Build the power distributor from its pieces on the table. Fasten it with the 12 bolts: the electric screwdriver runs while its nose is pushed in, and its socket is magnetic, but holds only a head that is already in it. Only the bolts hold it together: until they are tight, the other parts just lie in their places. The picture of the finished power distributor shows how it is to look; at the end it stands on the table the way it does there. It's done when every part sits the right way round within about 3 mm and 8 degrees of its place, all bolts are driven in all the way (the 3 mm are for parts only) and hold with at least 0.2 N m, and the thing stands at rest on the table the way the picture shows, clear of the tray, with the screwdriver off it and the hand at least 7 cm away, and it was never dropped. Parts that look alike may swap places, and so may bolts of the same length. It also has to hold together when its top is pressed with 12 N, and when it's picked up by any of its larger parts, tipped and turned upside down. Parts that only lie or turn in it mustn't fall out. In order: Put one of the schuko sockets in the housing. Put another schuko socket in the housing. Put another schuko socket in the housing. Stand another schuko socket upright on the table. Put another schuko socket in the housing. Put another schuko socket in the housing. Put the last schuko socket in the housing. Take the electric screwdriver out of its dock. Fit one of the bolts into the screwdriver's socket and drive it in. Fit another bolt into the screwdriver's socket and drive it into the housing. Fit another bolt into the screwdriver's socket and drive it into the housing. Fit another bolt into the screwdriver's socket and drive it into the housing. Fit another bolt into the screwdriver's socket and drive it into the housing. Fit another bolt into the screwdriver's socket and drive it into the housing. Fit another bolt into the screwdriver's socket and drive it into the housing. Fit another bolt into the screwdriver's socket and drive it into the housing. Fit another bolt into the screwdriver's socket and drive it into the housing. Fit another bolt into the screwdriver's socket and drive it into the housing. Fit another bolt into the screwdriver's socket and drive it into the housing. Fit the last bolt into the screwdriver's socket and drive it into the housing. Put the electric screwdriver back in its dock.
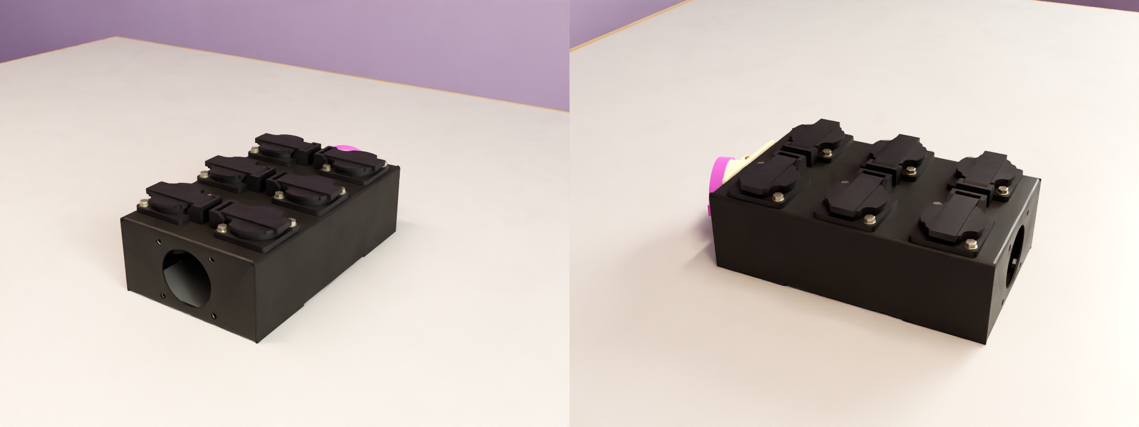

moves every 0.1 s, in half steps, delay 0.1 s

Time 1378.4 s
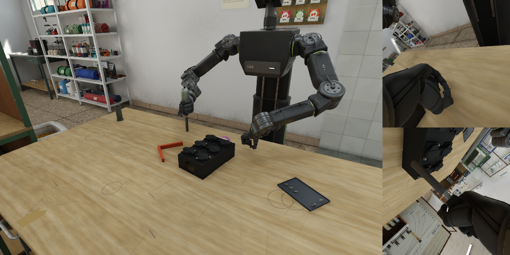C525 R481592485423510437563516424000t530553586i516529561m505526563r493522560l483523559e498580604 L566641483507600503538501407000t515466590i516455591m505463557r492465550l482466545e639576472

hold
hold
hold
hold
R506496501 L501498502497498500500
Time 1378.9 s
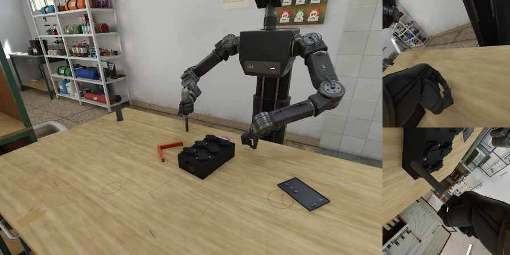C525 R481592485423510437563516424000t530553586i516529561m505526563r493522560l483523559e498580604 L566641483507600503538501407000t515466590i516455591m505463557r492465550l482466545e639576472

R519496496502498496500 L501500502490496503500
R537496490504494492500l498511479 L505500504480494507500
R557494483506490488500 L509500506467490512500
R571492478508486484500 L512500509456486518500
